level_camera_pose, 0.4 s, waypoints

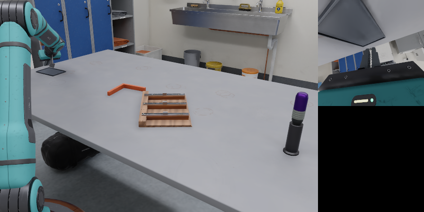R -655 475 1684, -49 66 57, -79 -5 -62, 6. Base. Camera 526, 0 41 91, 100 1 0
R336619671451566557421495438006 B500500500

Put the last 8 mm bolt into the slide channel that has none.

R366617649459578547409469472000
